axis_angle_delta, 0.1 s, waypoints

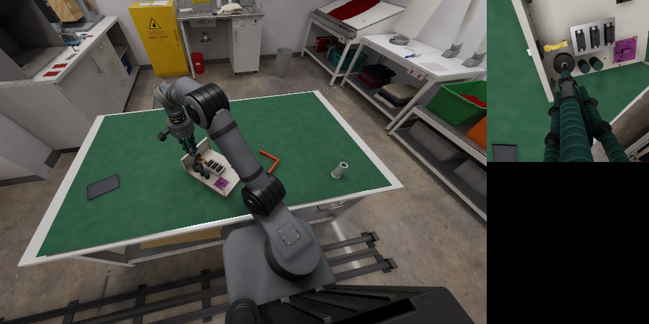R 568 284 164, 0 -1 -100, -27 -96 1, 30. Base. Camera 11 152 767, 58 -13 -80, -22 -98 0

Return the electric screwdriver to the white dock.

position: -0.2 -0.7 2.4; rotation: 0.98 0.17 0.06 0.8; gripper: 0.0
base: 0.0 0.0 0.0
